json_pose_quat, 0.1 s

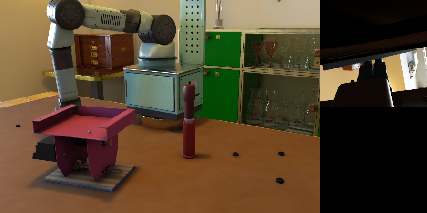R 219 -353 22, -49 -75 -44, 84 -54 0, 6. Camera 1062 734 417, -79 -56 -26, -57 82 -2
{"arm": {"position": [0.219, -0.353, 0.022], "rotation": [0.252, 0.746, 0.406, -0.464], "gripper": 0.006}}

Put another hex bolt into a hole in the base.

{"arm": {"position": [0.223, -0.348, 0.050], "rotation": [0.238, 0.762, 0.390, -0.458], "gripper": 0.000}}
